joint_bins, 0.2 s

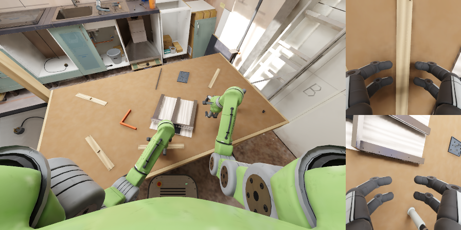R joints 10 16 -5 117 63 -135 45, 549 -231 899, 40 14 -91, 92 -2 40, 42, tips 18 -29 131, 18 29 131, -18 28 130, -18 -28 130. L joints -32 -20 30 96 49 -145 -91, 340 77 770, -1 18 -98, 100 3 -1, 41, tips 18 29 131, 18 -29 131, -18 -29 130, -18 29 130. Torso joints 702. Base. Head 0 58. Camera 102 -1 1534, 53 0 -85, 0 -100 0

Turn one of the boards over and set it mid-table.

128 128 128 128 128 128 128 85 128 128 128 128 128 128 128 128 128 128 128 128 129 130 122 128 122 136 121 83 128 128 128 128 128 128 128 128 128 128 128 128 128 128 128 128 128 128
